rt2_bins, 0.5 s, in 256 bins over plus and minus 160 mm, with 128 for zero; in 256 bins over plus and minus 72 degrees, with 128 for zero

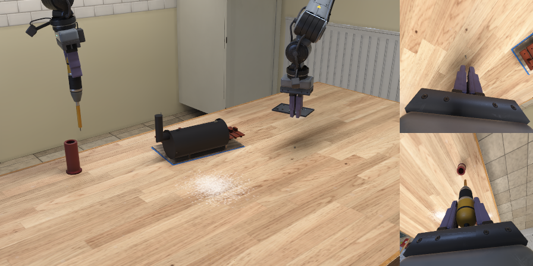R 400 -376 308, -3 11 -99, -96 -27 0, 36. L 387 304 129, -4 4 -100, -57 -82 -1, 8. Base. Camera 1750 -239 647, -91 15 -38, 17 99 -1

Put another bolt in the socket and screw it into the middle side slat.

0 128 128 128 128 128 128 255 112 135 66 137 144 164 231 128 128 128
